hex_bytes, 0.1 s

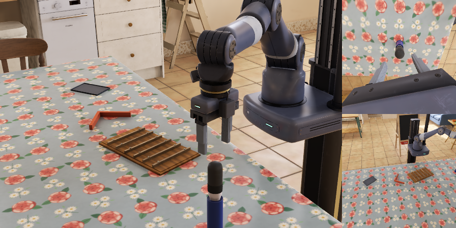R 82 517 1026, -1 100 1, 72 1 70, 70. Base. Camera 773, -1 40 92, 100 3 0

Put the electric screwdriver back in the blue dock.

done
